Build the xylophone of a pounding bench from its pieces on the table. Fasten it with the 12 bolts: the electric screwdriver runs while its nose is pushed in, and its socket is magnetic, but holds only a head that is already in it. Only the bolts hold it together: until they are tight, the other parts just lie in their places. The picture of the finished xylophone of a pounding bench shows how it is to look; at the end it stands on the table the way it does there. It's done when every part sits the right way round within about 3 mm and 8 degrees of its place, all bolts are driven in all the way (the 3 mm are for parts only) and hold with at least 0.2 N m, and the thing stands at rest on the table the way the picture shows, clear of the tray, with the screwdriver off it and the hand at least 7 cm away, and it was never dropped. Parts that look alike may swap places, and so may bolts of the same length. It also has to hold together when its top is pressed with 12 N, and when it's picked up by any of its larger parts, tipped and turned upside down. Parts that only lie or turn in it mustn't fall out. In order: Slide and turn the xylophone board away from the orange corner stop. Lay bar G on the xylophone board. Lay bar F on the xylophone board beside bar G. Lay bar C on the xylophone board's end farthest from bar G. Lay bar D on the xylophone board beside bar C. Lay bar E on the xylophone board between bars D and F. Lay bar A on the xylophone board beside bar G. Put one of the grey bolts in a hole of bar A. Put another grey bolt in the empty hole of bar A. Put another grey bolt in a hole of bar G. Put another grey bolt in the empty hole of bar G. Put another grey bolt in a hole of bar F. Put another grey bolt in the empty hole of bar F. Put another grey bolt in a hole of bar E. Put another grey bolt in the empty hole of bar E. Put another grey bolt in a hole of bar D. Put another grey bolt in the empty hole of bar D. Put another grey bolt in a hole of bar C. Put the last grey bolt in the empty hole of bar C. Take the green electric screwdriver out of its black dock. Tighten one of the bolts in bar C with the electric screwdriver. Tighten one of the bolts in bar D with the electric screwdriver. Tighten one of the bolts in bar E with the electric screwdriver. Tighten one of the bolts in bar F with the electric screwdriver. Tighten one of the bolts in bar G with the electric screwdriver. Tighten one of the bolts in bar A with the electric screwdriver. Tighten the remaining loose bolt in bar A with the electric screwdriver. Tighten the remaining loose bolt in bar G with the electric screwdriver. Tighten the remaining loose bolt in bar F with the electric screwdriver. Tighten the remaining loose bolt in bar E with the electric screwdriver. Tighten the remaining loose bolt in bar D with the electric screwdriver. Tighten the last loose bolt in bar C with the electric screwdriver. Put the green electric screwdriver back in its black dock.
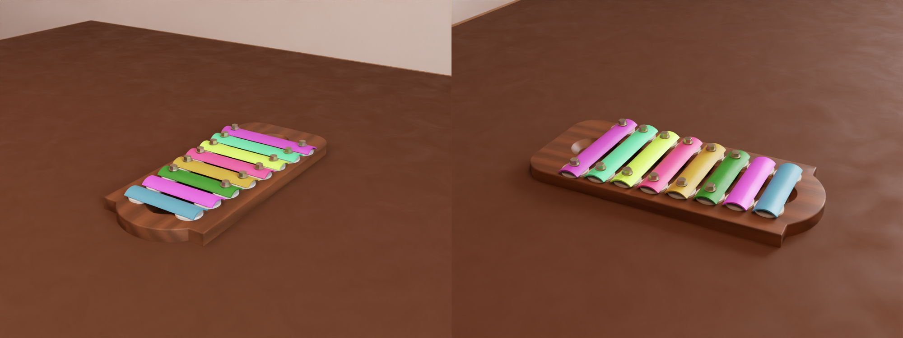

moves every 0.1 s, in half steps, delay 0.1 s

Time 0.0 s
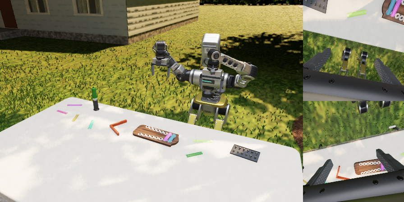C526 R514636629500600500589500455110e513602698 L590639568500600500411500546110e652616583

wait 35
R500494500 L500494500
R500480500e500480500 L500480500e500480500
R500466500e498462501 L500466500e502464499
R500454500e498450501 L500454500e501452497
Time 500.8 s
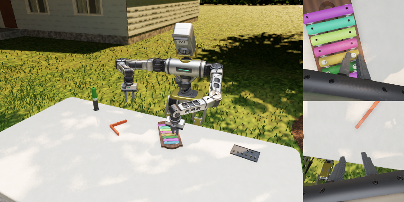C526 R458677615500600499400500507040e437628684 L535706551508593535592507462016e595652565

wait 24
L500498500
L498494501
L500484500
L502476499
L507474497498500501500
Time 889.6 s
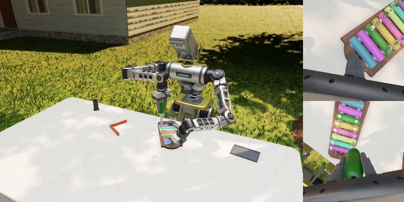C526 R513669565500600500416500446036e459623610 L526708523463585538573501569000e608673537

hold
hold
hold
hold
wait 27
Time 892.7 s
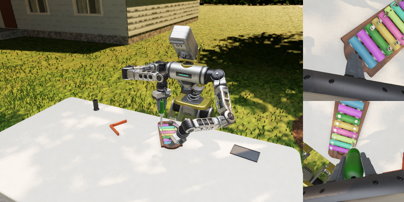C526 R513669565500600500416500446036e459623610 L526708523463585538573501569000e608673537

hold
hold
hold
hold
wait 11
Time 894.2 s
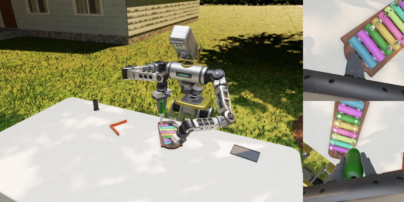C526 R513669565500600500416500446036e459623610 L526708523463585538573501569000e608673537

hold
hold
hold
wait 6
R500500500500496500500
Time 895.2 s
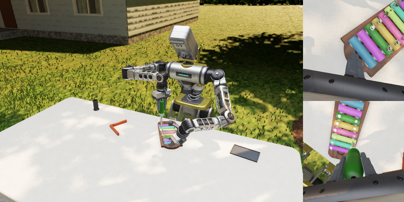C526 R513669565500600500416500446036e459623610 L526708523463585538573501569000e608673537

R500506500500490500500
R502512499499484498500
R501512497499484498500
R501508497500490500500
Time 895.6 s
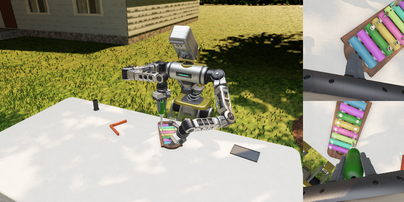C526 R514671565500600500421500439036e458624611 L526708523463585538573501569000e608673537

R502504499500494500500
R500500500500498500500
hold
hold
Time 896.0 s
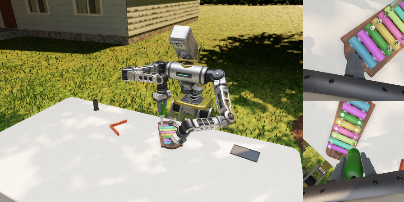C526 R514672565500600500423500436036e458625610 L526708523463585538573501569000e608673537

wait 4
R502500499
R502504499
R502506499
R502508499
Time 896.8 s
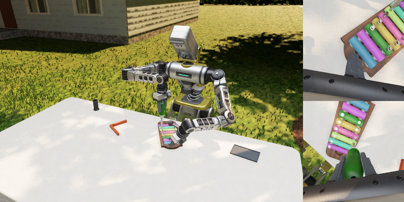C526 R514672565500600500423499436036e459625610 L526708523463585538573501569000e608673537

R502510499
R501510497
hold
R499508498
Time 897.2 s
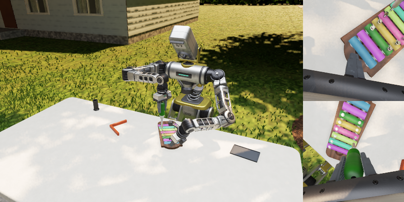C526 R514673564501600500423500436036e459625610 L526708523463585538573501569000e608673537

R498508501e498496501
R499508503 Le498502501
R501508502e502500499
hold
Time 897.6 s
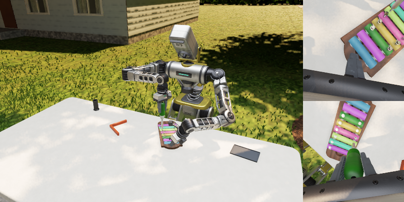C526 R515673565501600499423500436036e459625610 L526708523463585538573501569000e608673537

hold
hold
hold
hold
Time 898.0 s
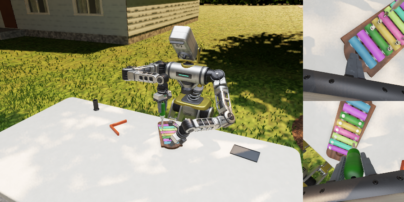C526 R515673564500600499423500436036e459624610 L526708523463585538573501569000e608673537

hold
hold
hold
hold
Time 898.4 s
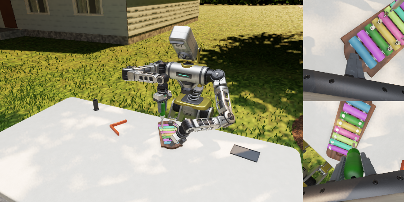C526 R515673564500600499423500436036e459624610 L526708523463585538573501569000e608673537

hold
hold
hold
hold
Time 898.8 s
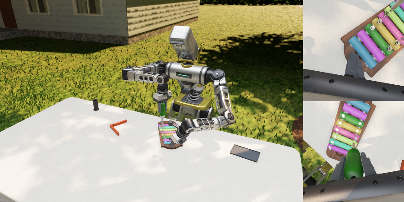C526 R515673564500600499423500436036e459624610 L526708523463585538573501569000e608673537

hold
hold
hold
hold
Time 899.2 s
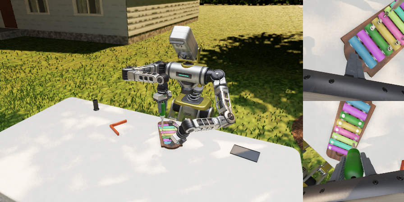C526 R515673564500600499423500436036e459624610 L526708523463585538573501569000e608673537

hold
R498508501
hold
hold
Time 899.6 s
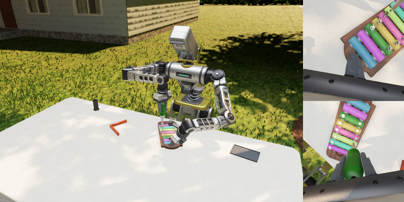C526 R515673565500600499423500436036e459624610 L526708523463585538573501569000e608673537

hold
hold
hold
hold
